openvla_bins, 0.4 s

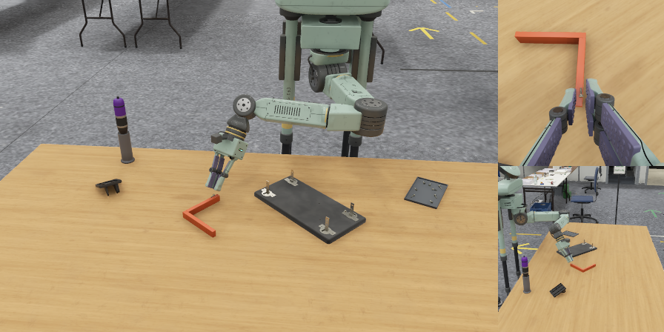R -99 54 1382, -36 93 0, -74 -29 61, 12. Base. Camera 788, -1 -87 -50

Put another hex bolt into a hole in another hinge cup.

137 126 137 62 92 183 26 128 128 128
